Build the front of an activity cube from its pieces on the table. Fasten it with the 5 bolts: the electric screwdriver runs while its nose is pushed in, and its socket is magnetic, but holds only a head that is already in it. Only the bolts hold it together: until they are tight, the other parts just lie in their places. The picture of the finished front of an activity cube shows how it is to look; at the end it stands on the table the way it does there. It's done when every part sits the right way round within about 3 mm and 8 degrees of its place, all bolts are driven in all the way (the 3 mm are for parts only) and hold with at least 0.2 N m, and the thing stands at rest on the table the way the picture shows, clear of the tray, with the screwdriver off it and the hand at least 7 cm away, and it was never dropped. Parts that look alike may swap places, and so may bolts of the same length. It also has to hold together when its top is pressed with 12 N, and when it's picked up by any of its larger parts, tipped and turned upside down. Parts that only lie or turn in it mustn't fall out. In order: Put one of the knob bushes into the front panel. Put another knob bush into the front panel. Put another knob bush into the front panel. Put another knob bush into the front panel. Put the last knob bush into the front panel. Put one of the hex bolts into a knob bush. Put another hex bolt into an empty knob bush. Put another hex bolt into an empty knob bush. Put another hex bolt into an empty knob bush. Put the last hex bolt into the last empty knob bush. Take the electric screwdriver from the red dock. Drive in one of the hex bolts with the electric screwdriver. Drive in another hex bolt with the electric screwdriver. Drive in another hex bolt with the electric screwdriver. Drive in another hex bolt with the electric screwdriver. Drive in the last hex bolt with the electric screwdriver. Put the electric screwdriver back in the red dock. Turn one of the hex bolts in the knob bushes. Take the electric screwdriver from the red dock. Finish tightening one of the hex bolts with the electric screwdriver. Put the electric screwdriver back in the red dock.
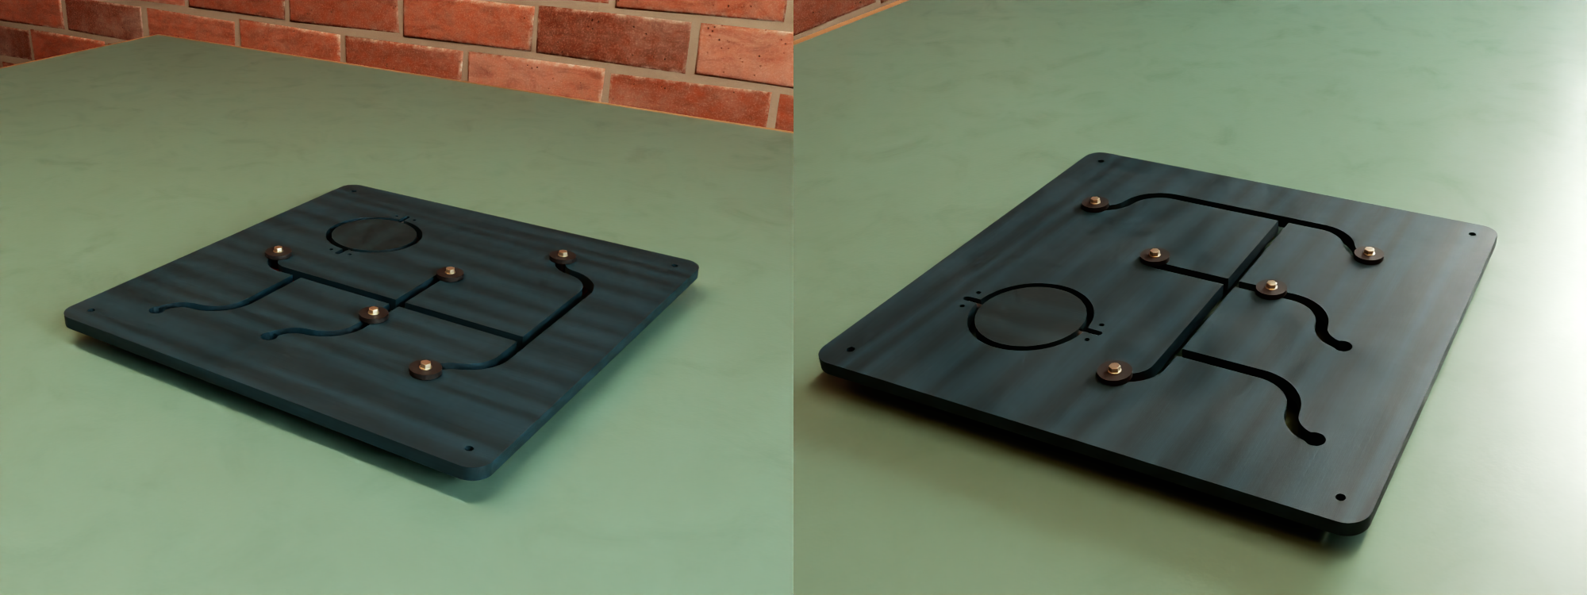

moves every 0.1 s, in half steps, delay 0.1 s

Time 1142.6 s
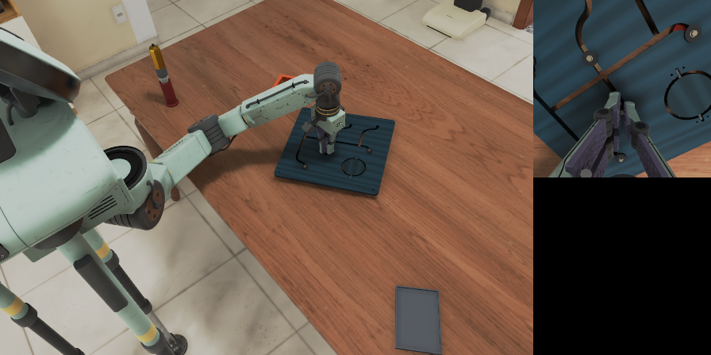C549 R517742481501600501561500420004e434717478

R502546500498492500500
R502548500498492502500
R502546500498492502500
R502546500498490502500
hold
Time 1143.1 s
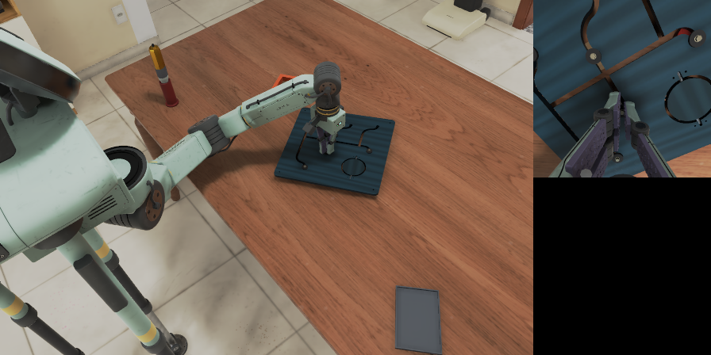C549 R516742481501600501565500424004e434718477

R502546500498494500500
hold
hold
hold
hold
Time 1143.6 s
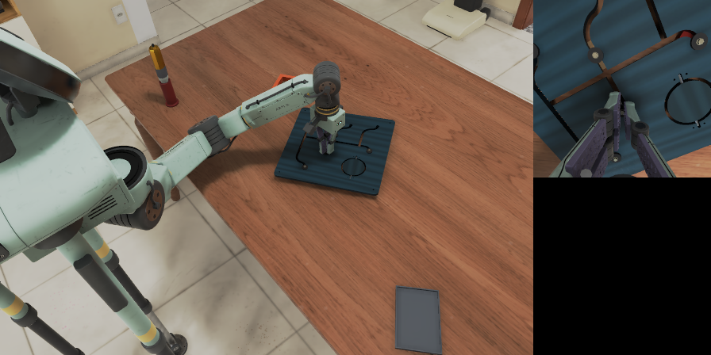C549 R516742481501600500568500426004e434718477

hold
hold
hold
hold
hold
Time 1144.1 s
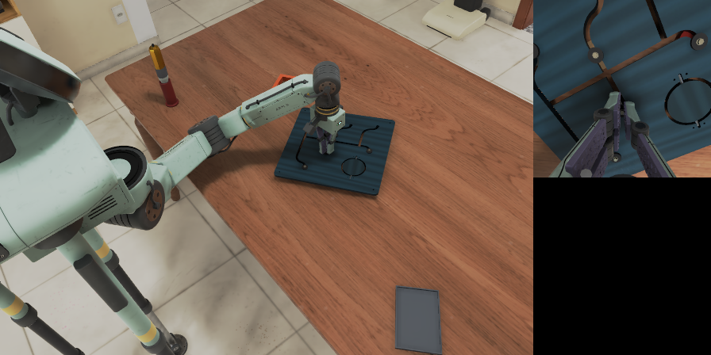C549 R516742481501600500568500426004e434718477

hold
hold
hold
hold
hold
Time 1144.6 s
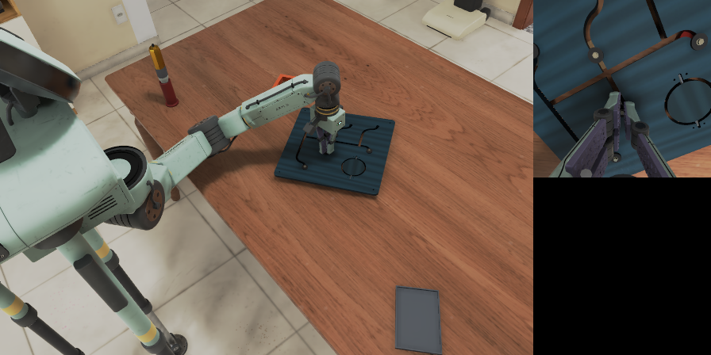C549 R516742481501600500568500426004e434718477

hold
hold
hold
hold
hold
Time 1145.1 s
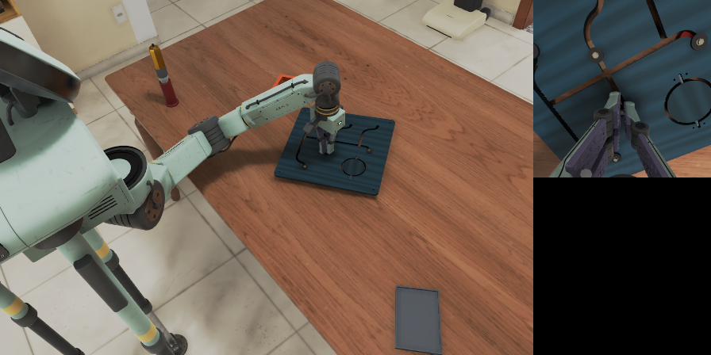C549 R516742481501600500568500427004e434718477

hold
hold
hold
hold
hold
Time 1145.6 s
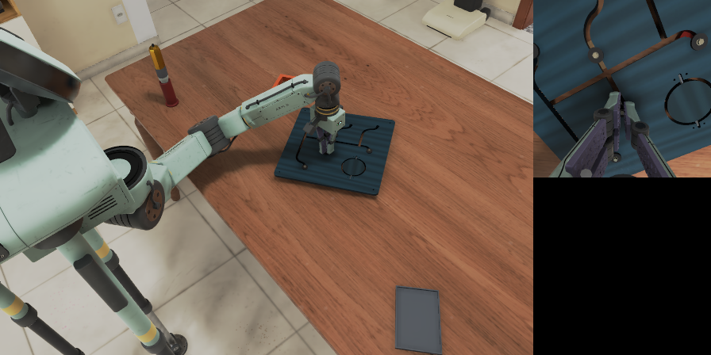C549 R516742481501600500568500427004e434718477

hold
hold
hold
hold
hold
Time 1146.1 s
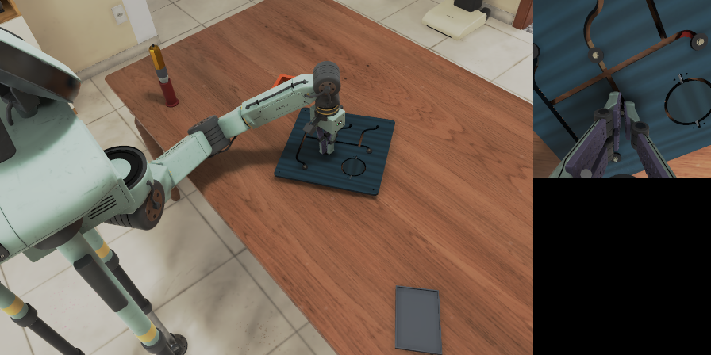C549 R516742481501600500568500427004e434718477

hold
hold
hold
hold
hold
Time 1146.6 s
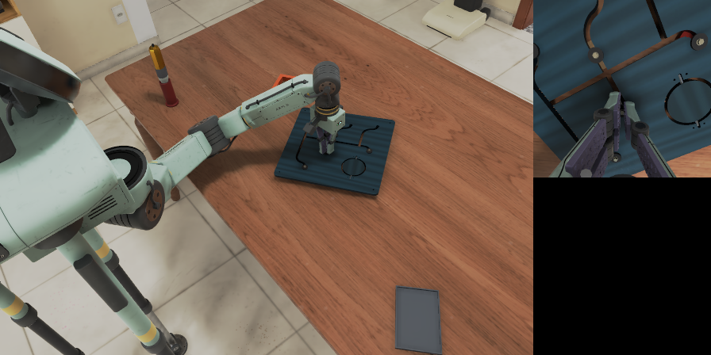C549 R516742481501600500568500427004e434718477

hold
hold
hold
hold
hold
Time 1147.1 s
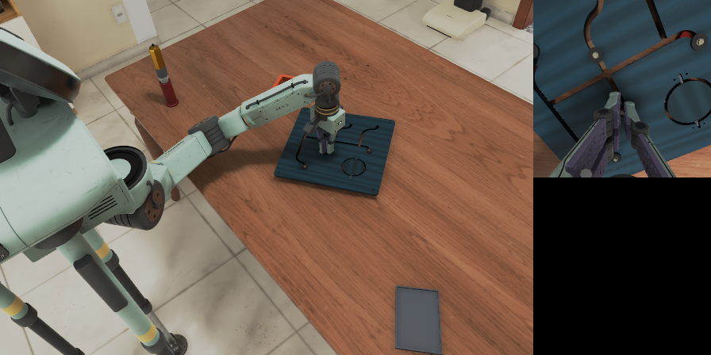C549 R516742481501600500568500427004e434718477

hold
hold
hold
hold
hold
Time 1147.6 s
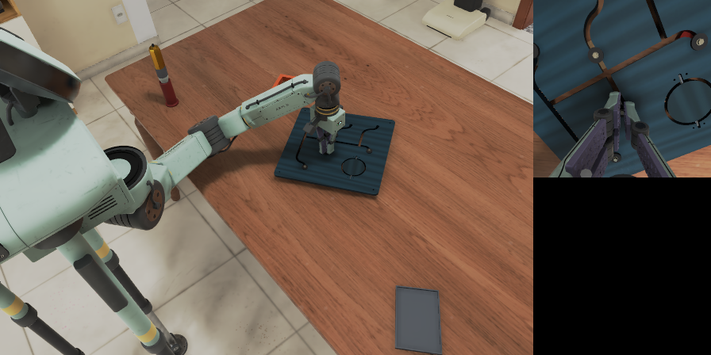C549 R516742481501600500568500427004e434718477

hold
hold
hold
hold
hold
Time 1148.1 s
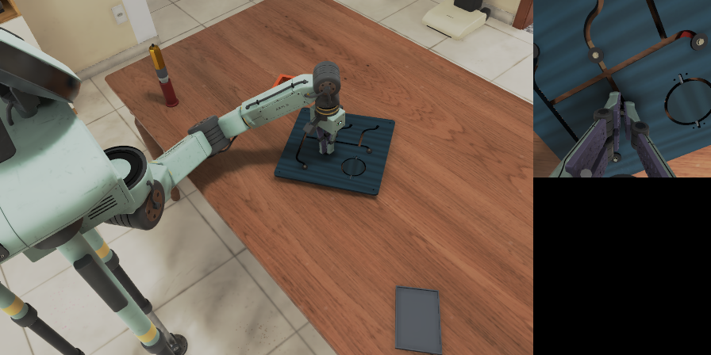C549 R516742481501600500568500427004e434718477

hold
hold
hold
hold
hold
